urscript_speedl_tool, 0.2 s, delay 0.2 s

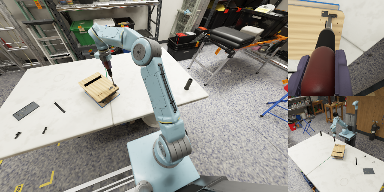R -236 391 571, 4 100 -4, 94 -5 -35, 34. Base. Camera 673, 0 78 62, 100 0 0

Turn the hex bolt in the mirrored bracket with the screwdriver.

speedl(in_tool([0.000, -0.004, -0.004, 0.00, 0.00, 0.00]), a=5)
rq_move(166)
set_base([0.000, 0.000, 0.00])
